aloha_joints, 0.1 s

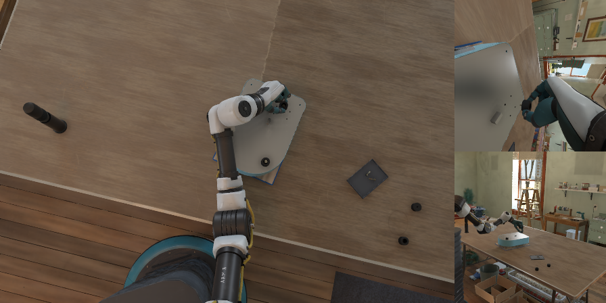R joints 41 19 60 -35 -76 10, 549 -545 135, -37 -58 -72, 84 -54 0, 7, tips 15 31 124, 16 60 125, 7 45 63, -11 43 56, -22 42 51. Torso joints 319. Base. Camera 251 -275 1259, 18 -6 -98, -29 -96 0
[0.718, 0.326, 1.056, -0.617, -1.333, 0.168, 0.07, 0.015, 0.031, 0.124, 0.016, 0.060, 0.125, 0.007, 0.045, 0.063, -0.011, 0.043, 0.056, -0.022, 0.042, 0.051, 0.319, 0.000, 0.000, 0.000]

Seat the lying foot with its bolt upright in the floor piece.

[0.728, 0.368, 1.022, -0.575, -1.286, 0.150, 0.00, 0.016, 0.046, 0.118, 0.018, 0.045, 0.119, 0.007, 0.045, 0.063, -0.011, 0.043, 0.056, -0.022, 0.042, 0.051, 0.319, 0.000, 0.000, 0.000]
